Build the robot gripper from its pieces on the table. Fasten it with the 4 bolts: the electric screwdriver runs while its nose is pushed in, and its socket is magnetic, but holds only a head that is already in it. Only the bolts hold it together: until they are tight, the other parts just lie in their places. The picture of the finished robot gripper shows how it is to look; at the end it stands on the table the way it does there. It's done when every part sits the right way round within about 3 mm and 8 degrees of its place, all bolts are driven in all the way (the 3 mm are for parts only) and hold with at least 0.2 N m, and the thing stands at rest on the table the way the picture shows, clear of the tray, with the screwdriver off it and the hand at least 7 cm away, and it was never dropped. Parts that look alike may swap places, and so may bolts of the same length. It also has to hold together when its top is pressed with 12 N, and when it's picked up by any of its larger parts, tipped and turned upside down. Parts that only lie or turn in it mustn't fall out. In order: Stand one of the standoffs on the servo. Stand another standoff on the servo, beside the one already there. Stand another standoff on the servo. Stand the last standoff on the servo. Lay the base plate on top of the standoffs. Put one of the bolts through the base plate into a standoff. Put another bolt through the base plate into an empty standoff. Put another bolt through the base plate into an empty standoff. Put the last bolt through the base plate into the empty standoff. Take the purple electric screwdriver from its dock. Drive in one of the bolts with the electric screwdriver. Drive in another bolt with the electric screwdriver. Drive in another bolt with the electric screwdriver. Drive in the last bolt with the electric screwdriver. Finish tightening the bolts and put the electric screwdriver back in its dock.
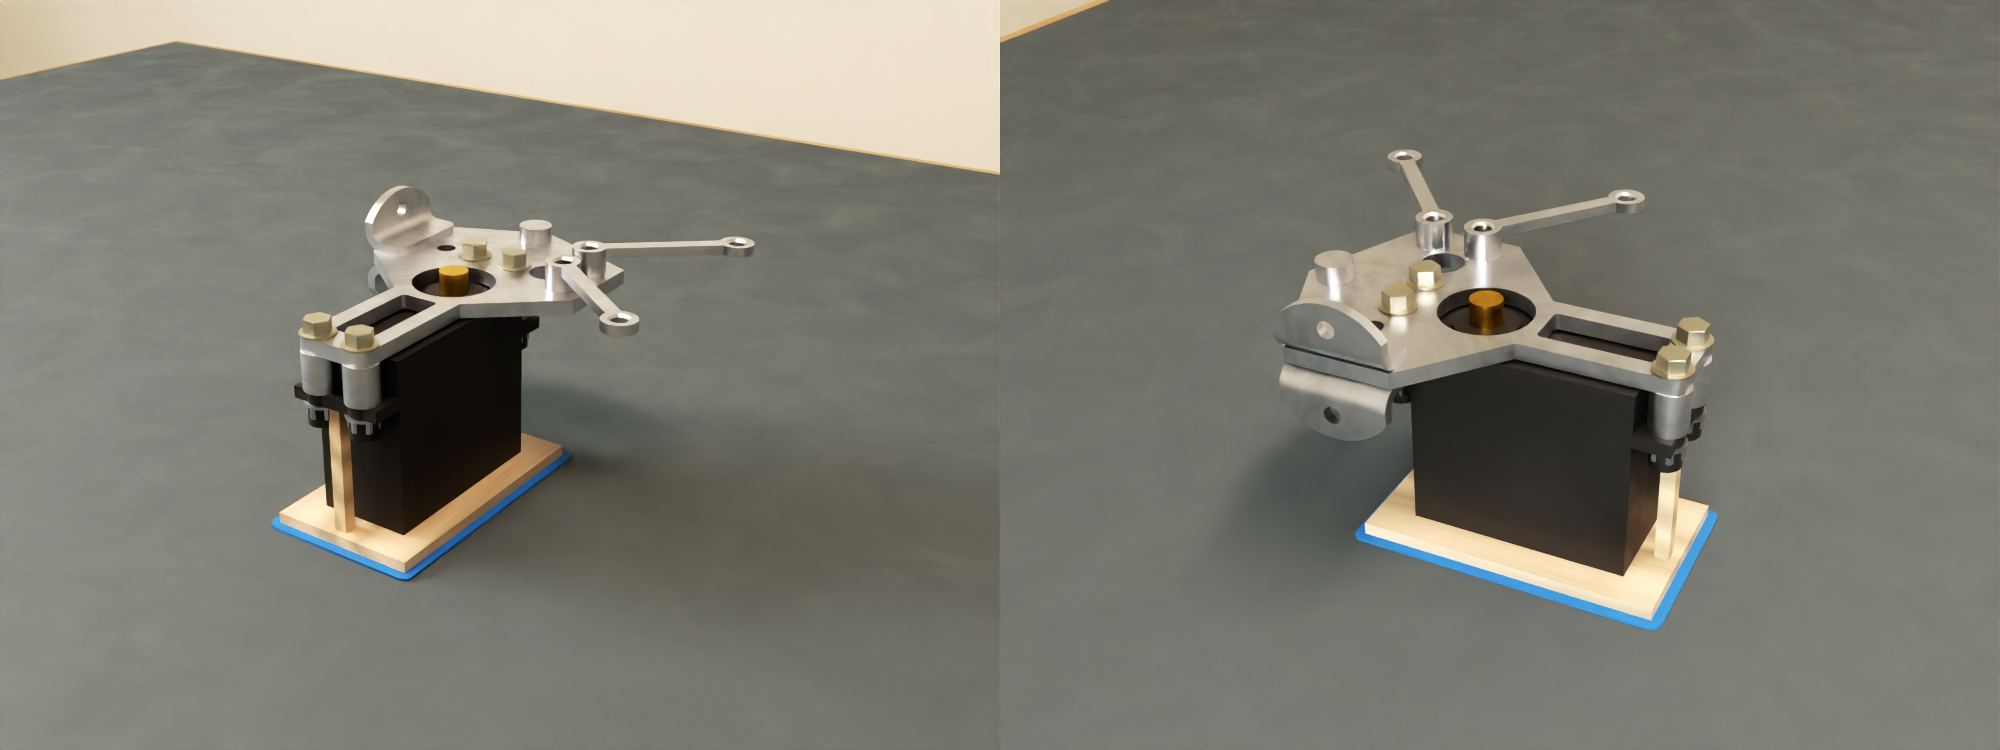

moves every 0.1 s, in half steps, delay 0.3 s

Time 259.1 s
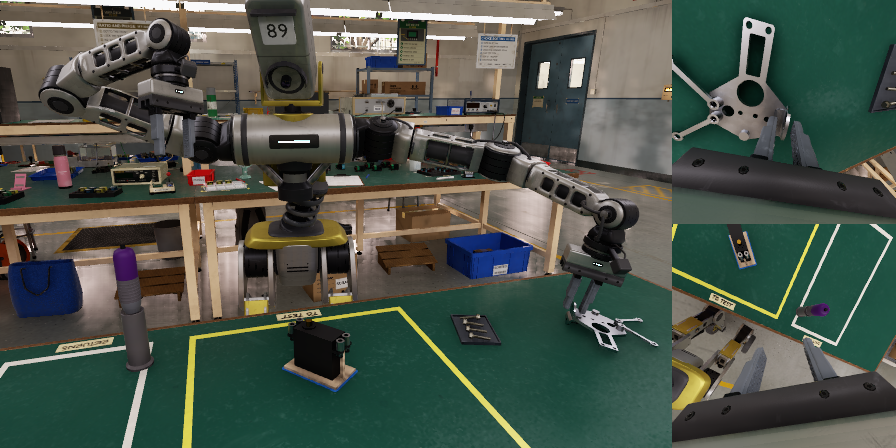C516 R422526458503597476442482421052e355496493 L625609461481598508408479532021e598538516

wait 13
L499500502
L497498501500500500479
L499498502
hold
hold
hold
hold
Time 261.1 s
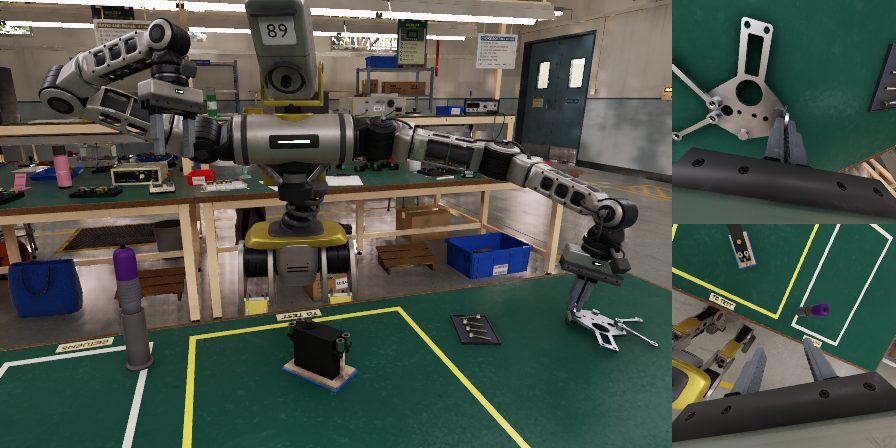C516 R422526458503597476442482421052e355496493 L625609461481598508408479532004e598538516

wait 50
L499488502
L497472501
L494456499
L489448498e508474514
L469444493
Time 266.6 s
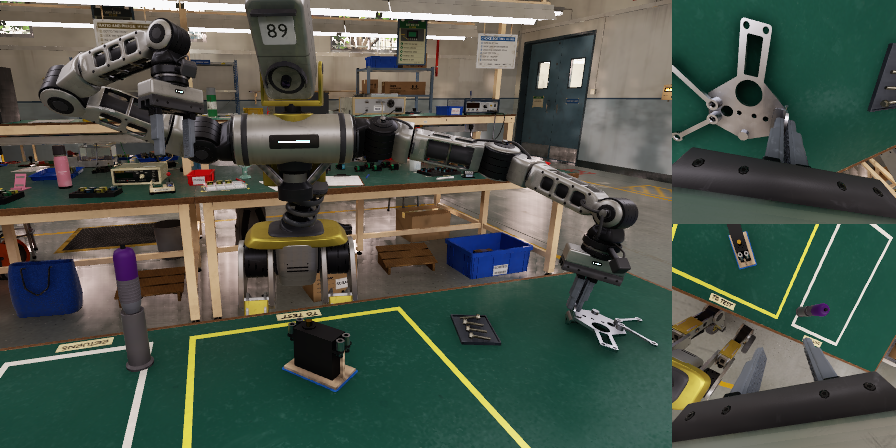C516 R422526458503597476442482421052e355496493 L625608461481598508408479532004e599537517

L446444489
L425446481
L411448473
L404452469
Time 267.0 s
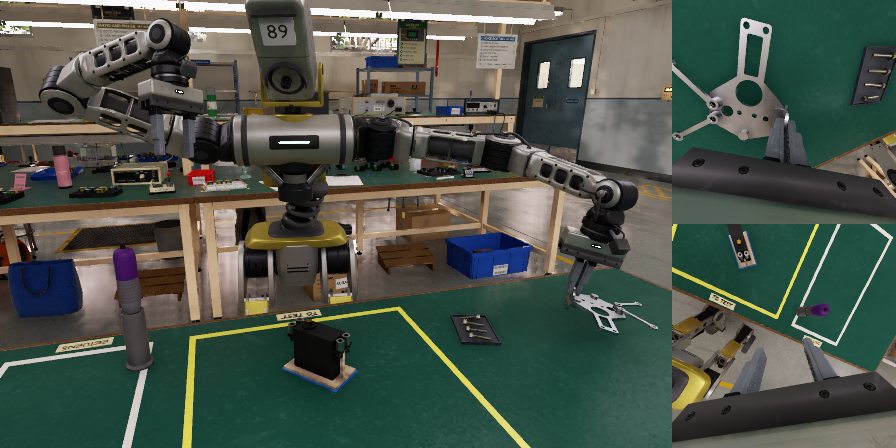C516 R422526458503597476442482421052e355496493 L622598461481598508407479532004e600533520

L401458467
L400466469500498500500
L398470468500494500500
L398472468501490498500
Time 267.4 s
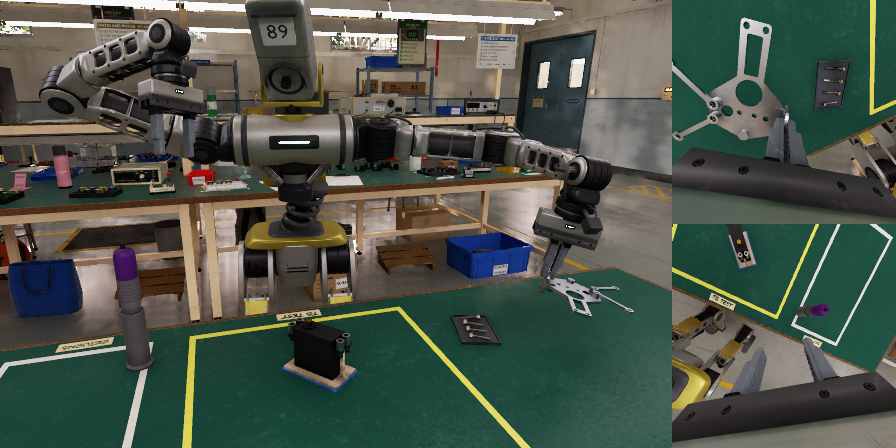C516 R422526458503597476442482421052e355496493 L604587456481598508407480532004e601530522

L403472468502484497500
L403476471502480497500
L404480474503476495500
L401482475503474495500e480496447
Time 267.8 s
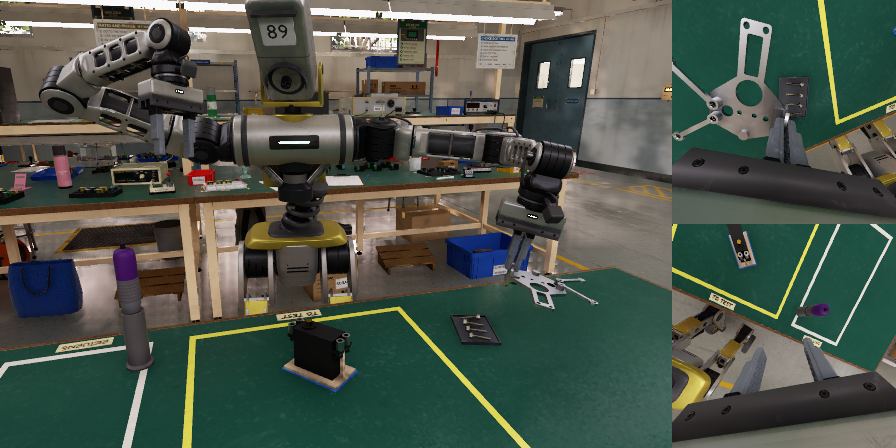C516 R422526458503597476442482421052e355496493 L582580449481598508406480528004e599531516

L399482471501474494500
L399484471501474494500
L399486471503472495500
L401490472501470494500
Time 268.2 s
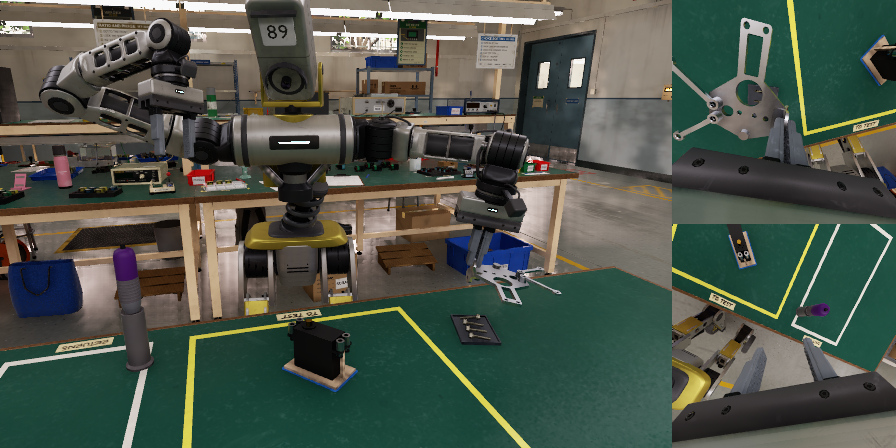C516 R422526458503597476442482421052e356496493 L561576443484598507402483511004e596531506

L399492471501468494500
L397494470501468494500
L398494468501468494500
L399496471501466494500
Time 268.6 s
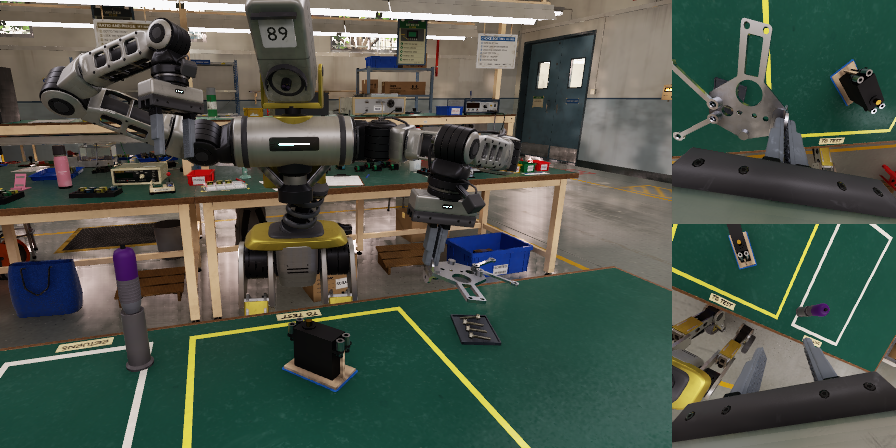C516 R422526458503597476442482421052e356496493 L539573437487599505401488490004e588531491

L397498474500466493500
L400504474500464493500
L402508470500462493500
L401510467499462495500
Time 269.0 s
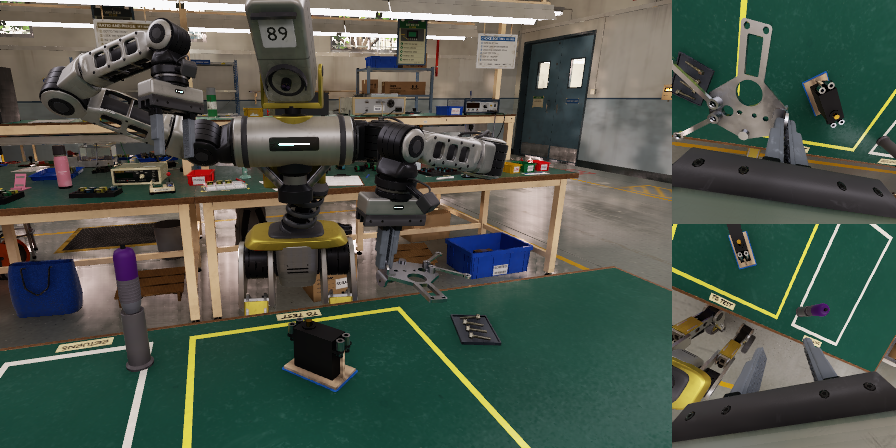C516 R422526458503597476442482421052e356496493 L517572430491599504406493467004e574530477

L399510471499460495500
L402516473500458493500
L409526474498458492500
L427538478497464494500
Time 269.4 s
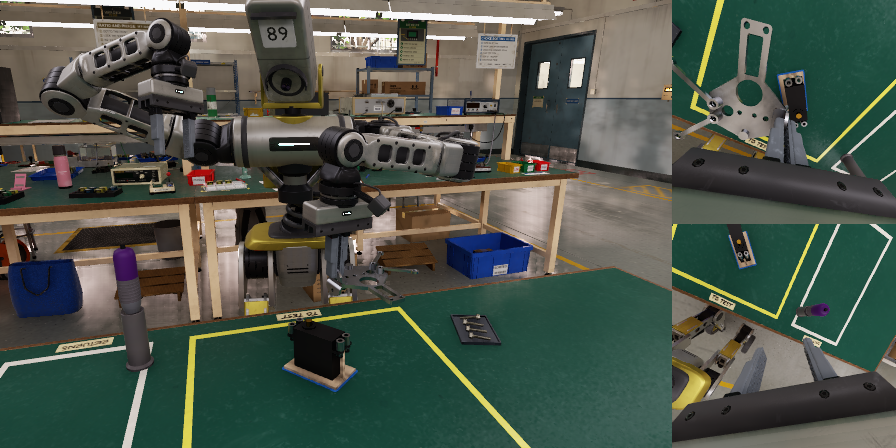C516 R422526458503597476442482421052e356496493 L495574424495600502418497442004e555529466

L453548486498474496500
L476548493498484499500
L493540496
L500526500
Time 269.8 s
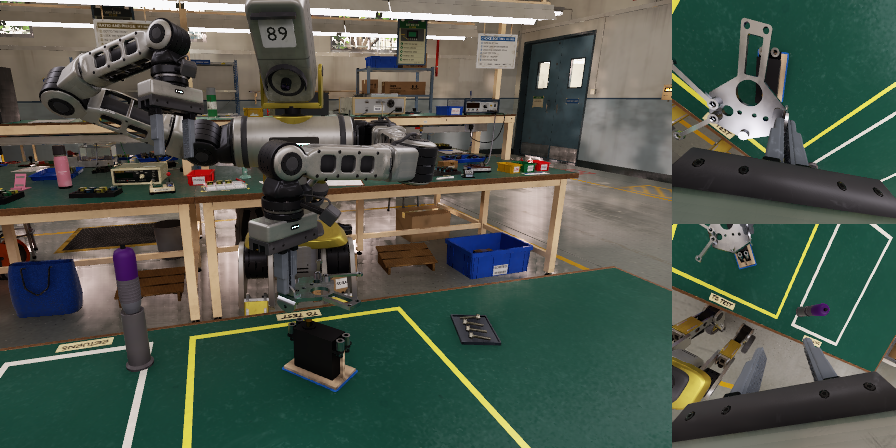C516 R422526458503597476442482421052e356496493 L476579418500600500439500421004e534530461

hold
hold
hold
hold
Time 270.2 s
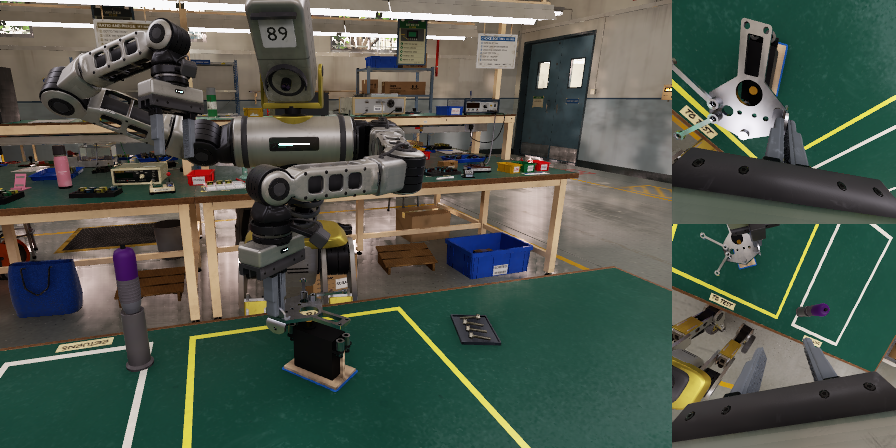C516 R422526458503597476442482421052e356496493 L473588417500600500445500417004e531534461

hold
hold
L500500500501500498500
hold
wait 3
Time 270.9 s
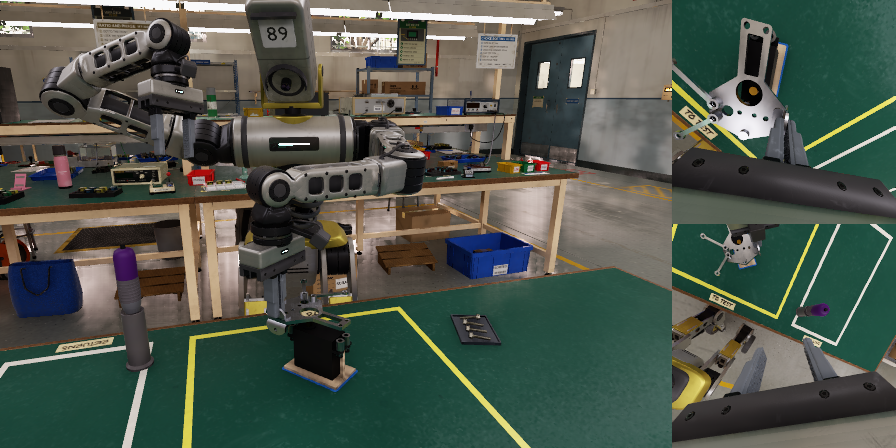C516 R422526458503597476442482421052e356496493 L473588417500600500445500417004e531534461

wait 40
L500504500
L499514497502500497500
L499520497
L498522499
L500516500
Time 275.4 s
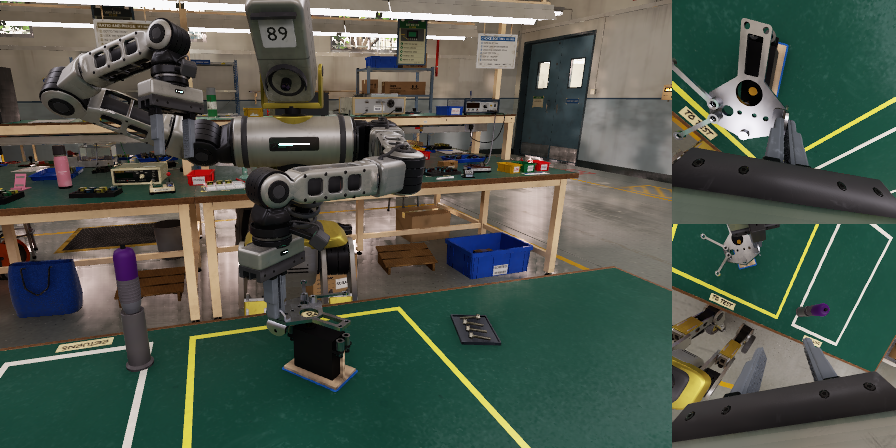C516 R422526458503597476442482421052e356496493 L473589417501600500445500417004e530534461

hold
hold
hold
hold
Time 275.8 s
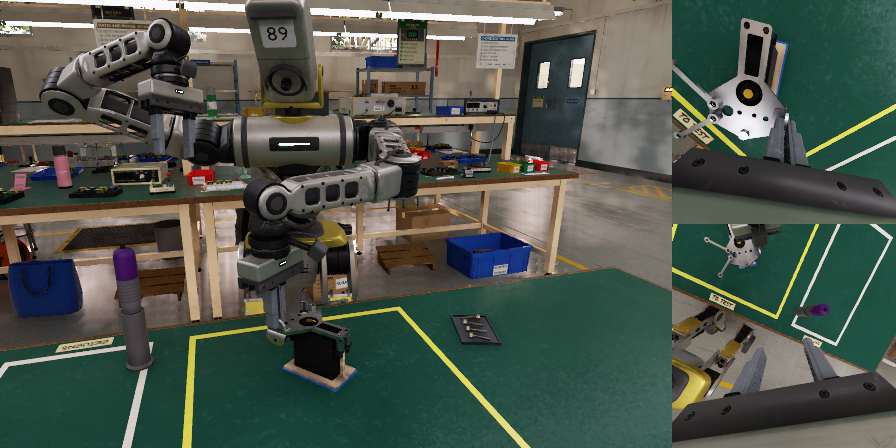C516 R422526458503597476442482421052e356496493 L473593417502600501445501417004e529536461

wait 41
L499500502503502499500
hold
L499502502
L502502501
L502502501
L502502501
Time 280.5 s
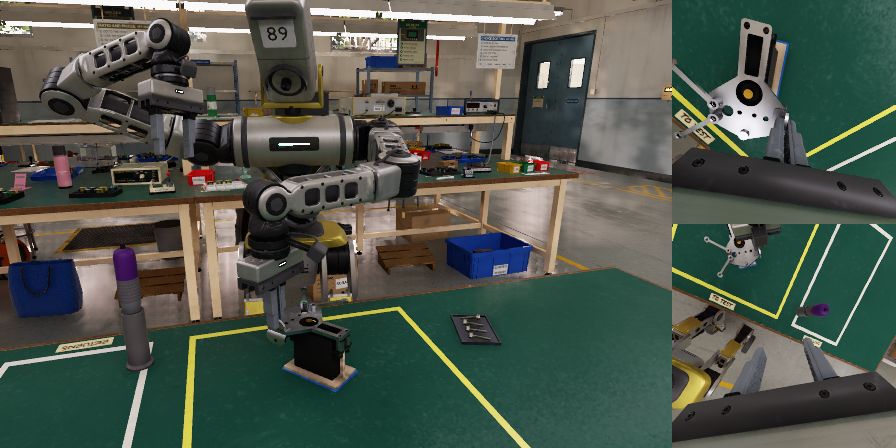C516 R422526458503597476442482421052e356496493 L473593417502600502444503417004e528536461

L500504500
hold
L500498500
hold
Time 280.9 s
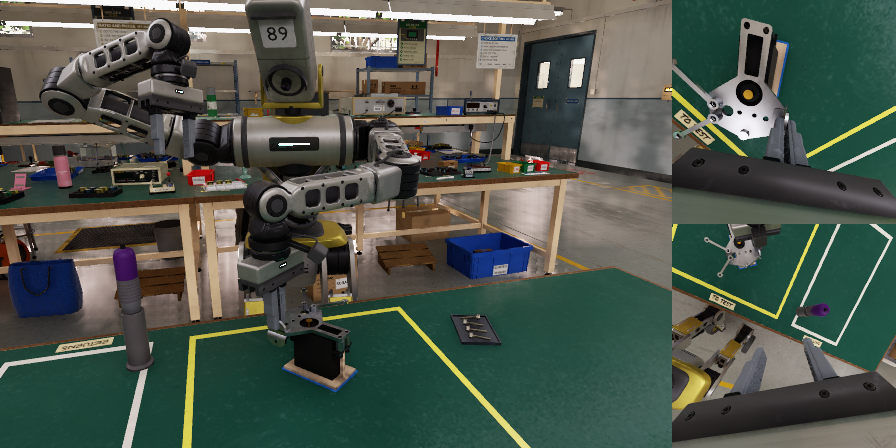C516 R422526458503597476442482421052e356496493 L473594417502600502444502417004e528536461

hold
hold
hold
hold
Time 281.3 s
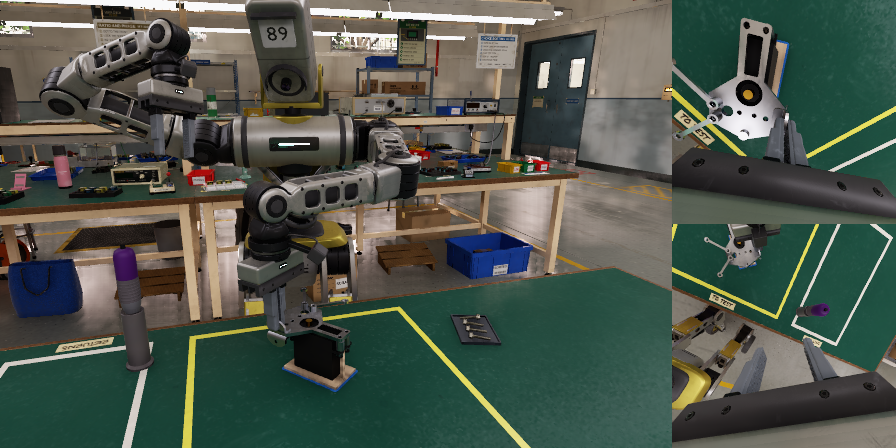C516 R422526458503597476442482421052e356496493 L473594417502600502444502417004e528536461

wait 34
L499500502500500500514
L499500502500500500508
hold
hold
hold
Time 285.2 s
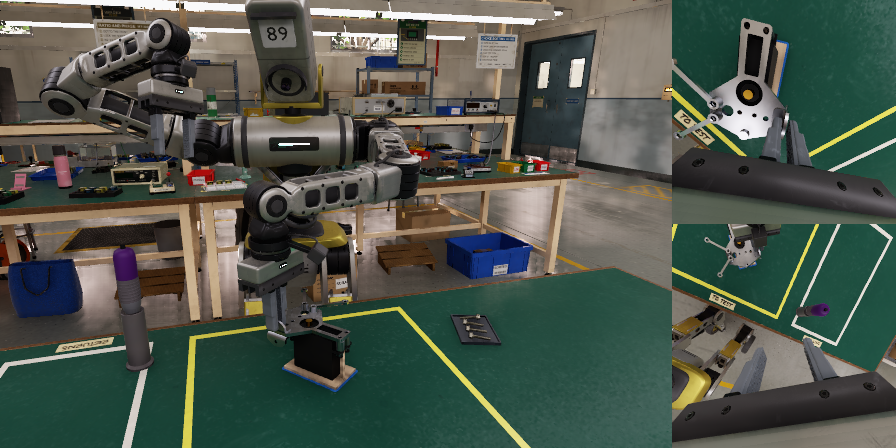C516 R422526458503597476442482421052e356496493 L473594417502600501444502417018e528536461

L501490498
L504476498
L501470498
L500474500
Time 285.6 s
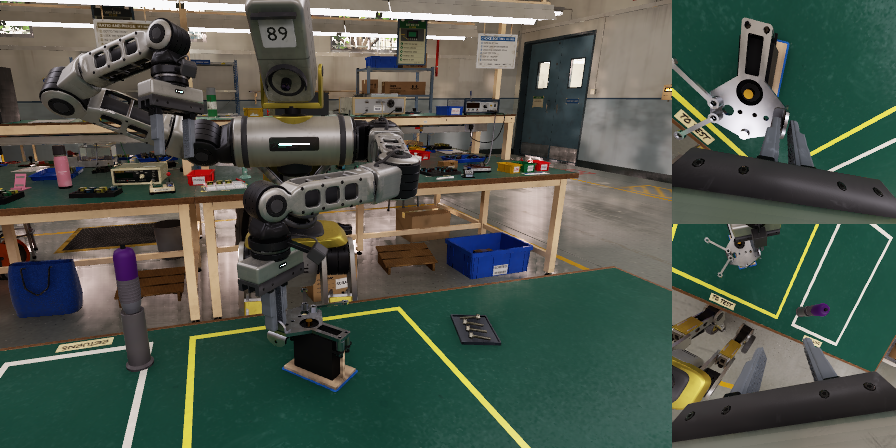C516 R422526458503597476442482421052e356496493 L473594417502600502444502417012e528536461

L500484500
hold
hold
hold
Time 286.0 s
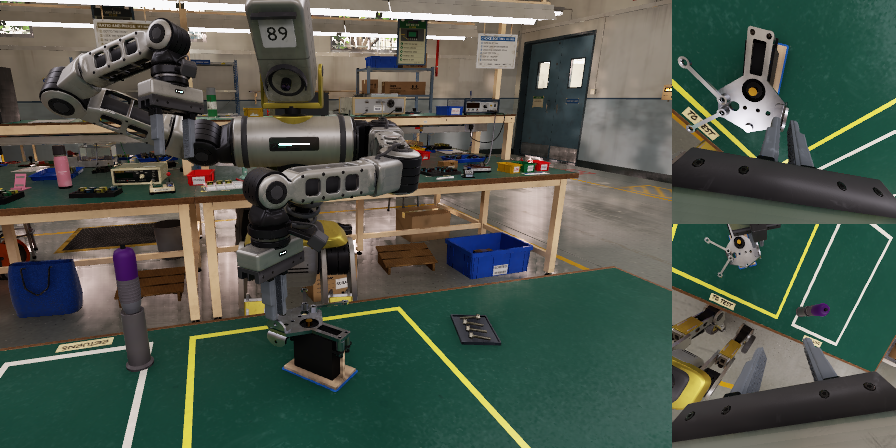C516 R422526458503597476442482421052e356496493 L473588417502600501444502417012e529534461

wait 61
L500490500
L500474500500504500500
L510460503501516498500
L527458509500534496500
L544462516500548493500
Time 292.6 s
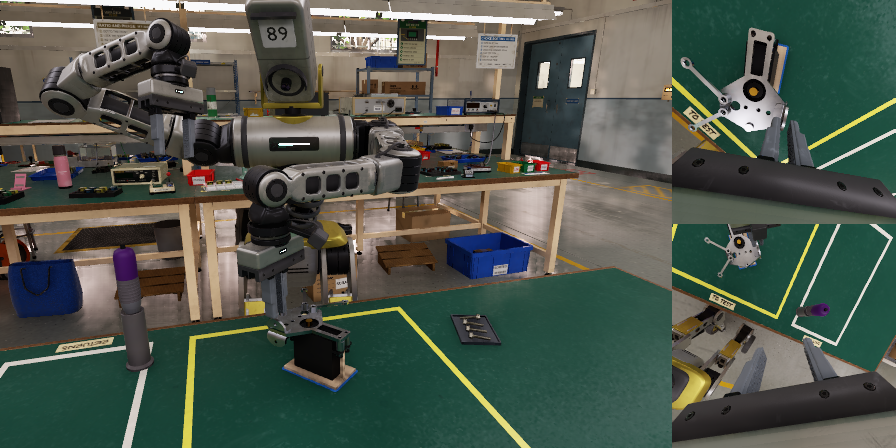C516 R422526458503597476442482421052e356496493 L473587417502600502444502417012e529533461

L559470523501558491500
L569478524502564489504
L577484527504564489500
L580486530505564487500
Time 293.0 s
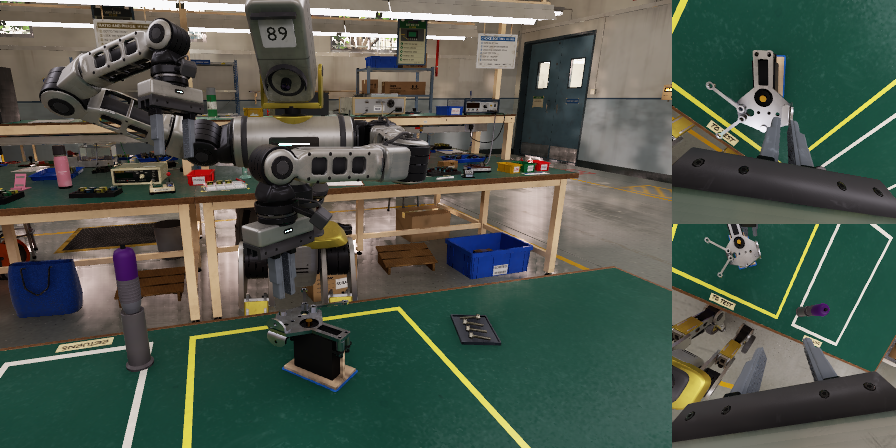C516 R422526458503597476442482421052e356496493 L478579419505600501427504432012e534528461

L580488533507564488500
L580494533507564488500e569482524
Re500500500 L585502534510562487500
L585510534511562485500e567492532
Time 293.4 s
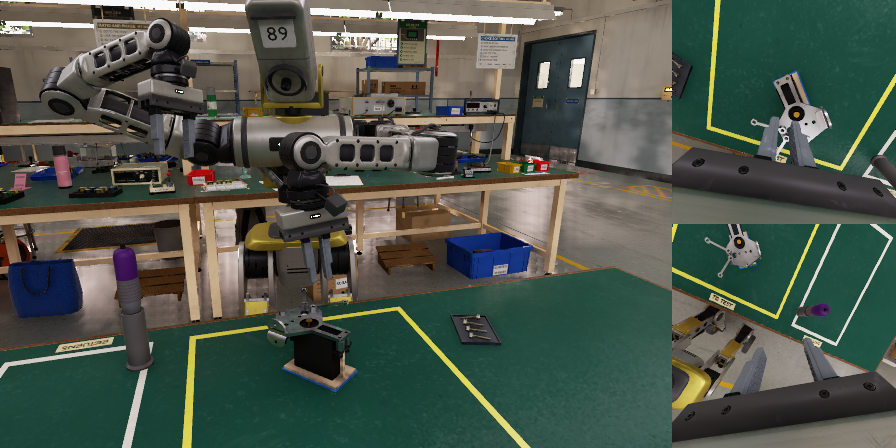C516 R422526458503597476442482421052e356496493 L494575425513599498404512473016e548525463

Re503506499 L587514533513562487500
L589512529513562487500e566494541
Re502504501 L591520530515562486500
L589520529515562486500e559496549
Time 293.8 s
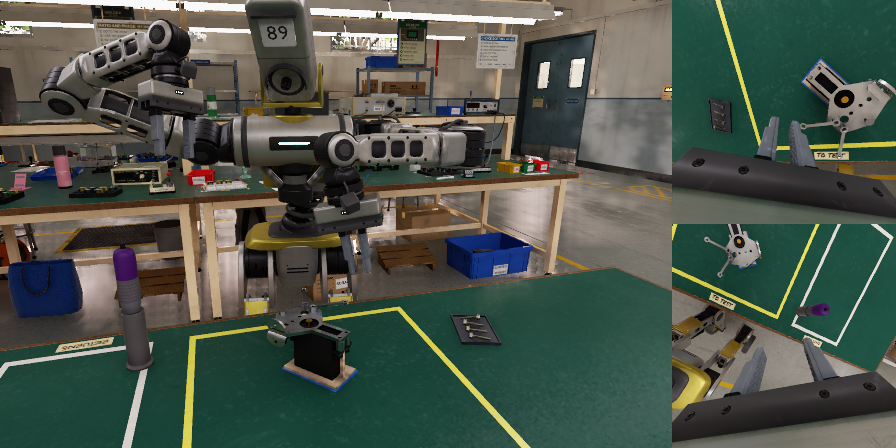C516 R422526458503597476442483421052e355496493 L512575432521598496404522520016e563523470

L587526533516562484500
L586524532518562485504
L585532534520560486500
L581536531521560484500
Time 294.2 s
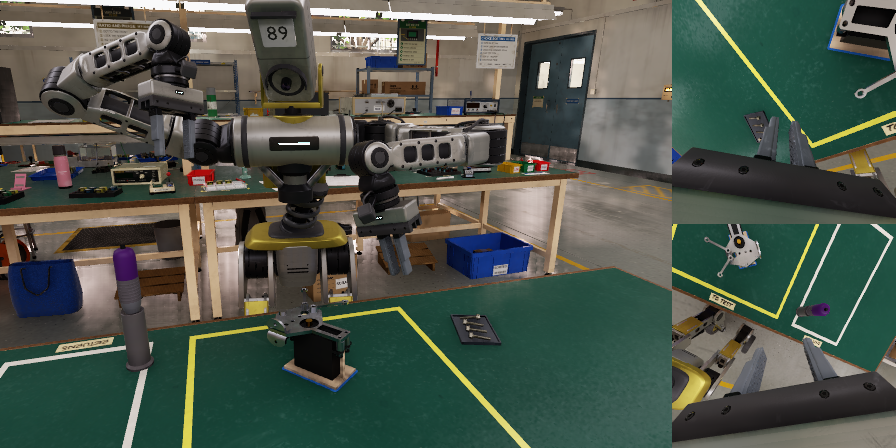C516 R422527458503597476442482421052e356497493 L532579439529596494427526563016e577524479

L577540531521560484500
L572544528522560483500
L572550524522558483500
L561554519523554485503
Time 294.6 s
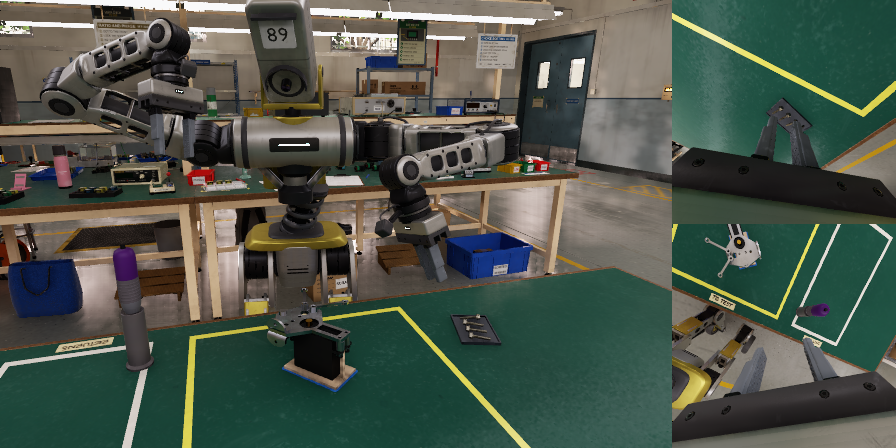C516 R422526458503597476442482421052e356497493 L550585445536593492465521591020e588525491

L544556516520546486500
L524552510513532489495e502508504
L511546504508516495500
L503530499
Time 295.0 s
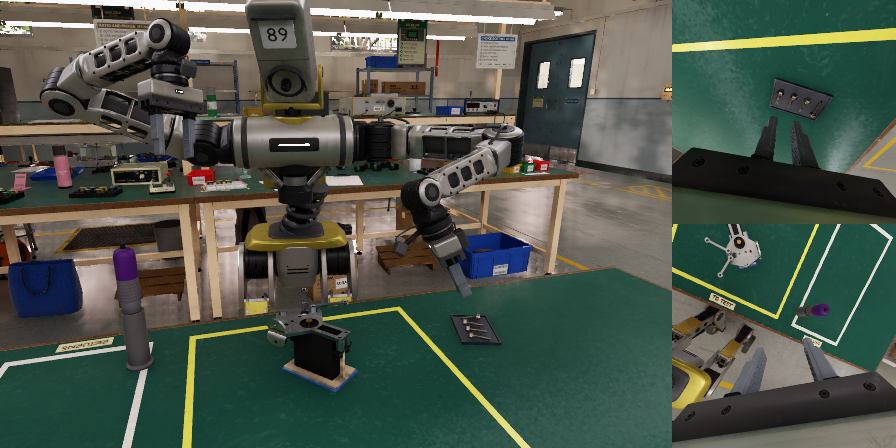C516 R422526458503597476442482421052e356497493 L563594450543590490503509600020e594527501

hold
L500502500
hold
hold
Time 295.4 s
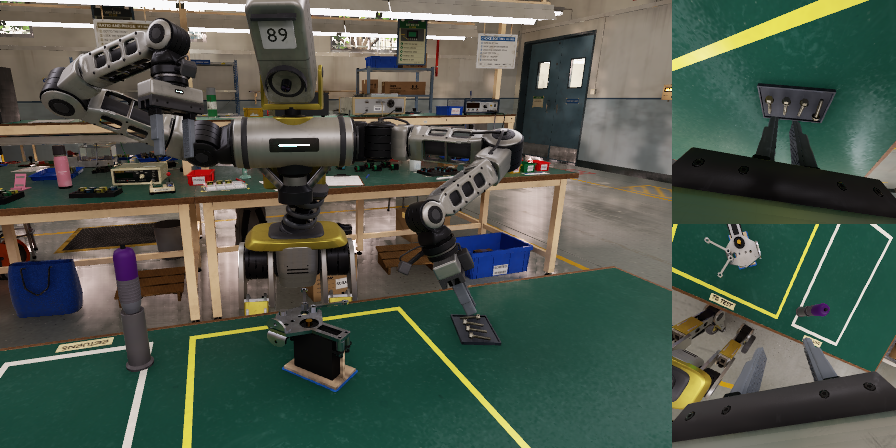C516 R422526458503597476442482421052e356497493 L568605452546588489524500597018e594530501

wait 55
L502510501500498500500
L503522502500496500500
L503532502500496500500
L503534499
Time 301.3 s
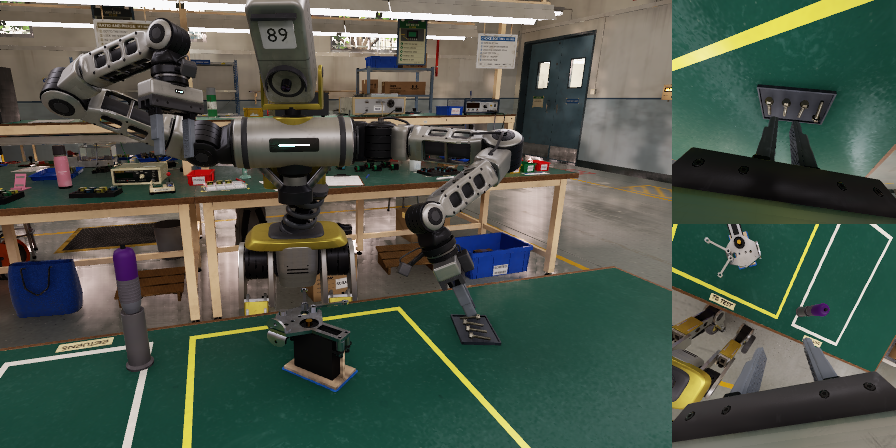C516 R422526458503597476442482421052e356497493 L568606452546588489523500597018e594530501

L500532500
L499526502
L499516502
hold
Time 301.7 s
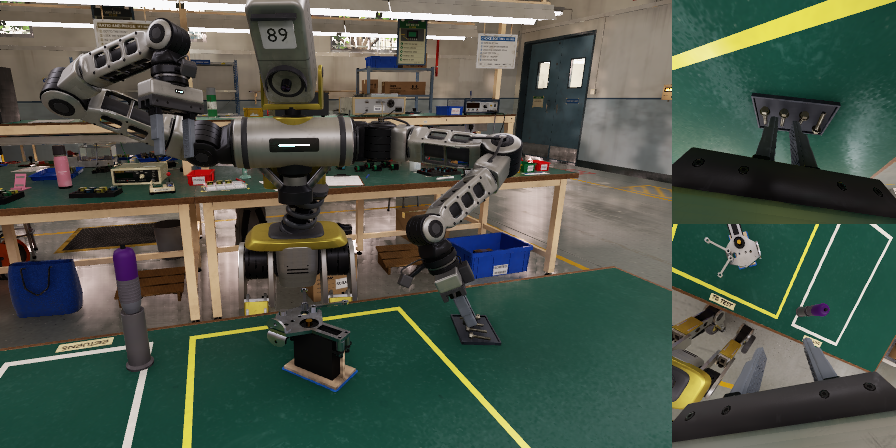C516 R422526458503597476442482421052e356497493 L569612452546588490521500598018e593532500

hold
L500500500500498500500
hold
hold
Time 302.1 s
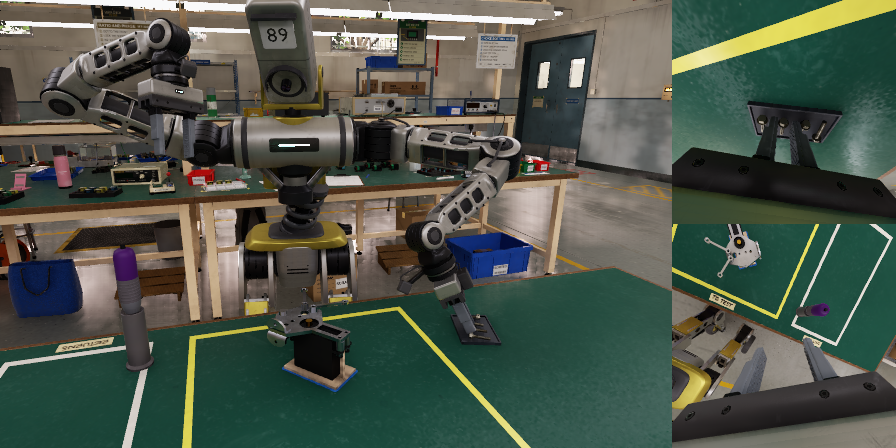C516 R422526458503597476442482421052e356497493 L569615453546588490521500598018e592534499

hold
hold
hold
hold
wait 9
